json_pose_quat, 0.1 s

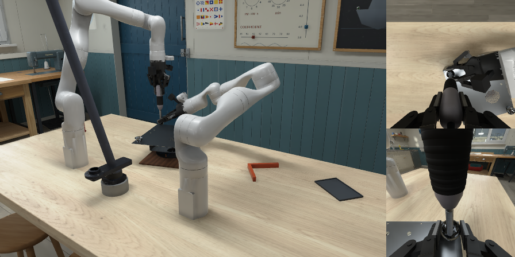R 461 167 139, -30 84 -46, 94 34 1, 34. L 454 176 289, 0 1 -100, 0 -100 -1, 31. Camera -679 -907 599, 75 58 -31, 61 -79 -2
{"right": {"position": [0.461, 0.167, 0.139], "rotation": [0.424, -0.490, -0.700, -0.301], "gripper": 0.034}, "left": {"position": [0.454, 0.176, 0.289], "rotation": [0.004, -1.000, -0.002, 0.000], "gripper": 0.031}}

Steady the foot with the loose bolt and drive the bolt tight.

{"right": {"position": [0.461, 0.166, 0.142], "rotation": [0.427, -0.489, -0.698, -0.301], "gripper": 0.024}, "left": {"position": [0.454, 0.177, 0.285], "rotation": [0.004, -1.000, 0.000, -0.001], "gripper": 0.021}}
